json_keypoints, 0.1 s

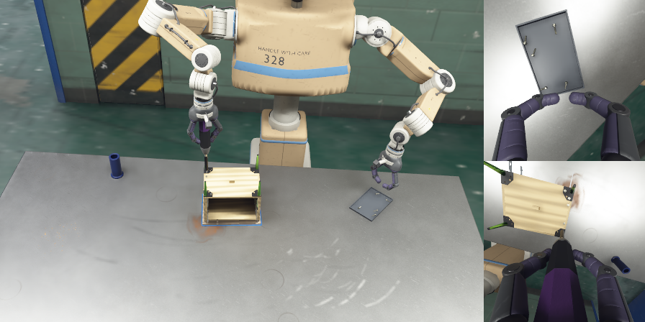R 360 -286 290, -4 -1 -100, 26 -97 0, 26, tips 0 -25 145, 0 17 146. L 286 356 52, 8 -11 -99, -80 -60 1, 13, tips 0 15 130, 0 -15 130. Base. Camera 1726 -138 1416, -75 -1 -66, -4 100 3
{"right": {"points": [364.8, -284.5, 409.5, 354.1, -263.8, 289.5, 365.9, -308.0, 289.6], "thumb": [0.0, -25.0, 145.4], "index": [0.0, 17.3, 145.9]}, "left": {"points": [276.6, 369.3, 170.9, 272.5, 345.9, 52.1, 298.8, 365.7, 51.9], "thumb": [0.0, 15.0, 130.2], "index": [0.0, -14.5, 130.5]}, "base": [0.0, 0.0, 0.000]}

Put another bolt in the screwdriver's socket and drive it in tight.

{"right": {"points": [366.3, -283.4, 410.5, 357.4, -270.0, 290.5, 365.4, -299.9, 290.6], "thumb": [0.0, 2.1, 133.9], "index": [0.0, -20.0, 124.6]}, "left": {"points": [276.4, 369.4, 170.9, 272.3, 346.0, 52.1, 298.6, 365.8, 51.9], "thumb": [0.0, 14.2, 130.2], "index": [0.0, -14.1, 130.4]}, "base": [0.0, 0.1, 0.000]}
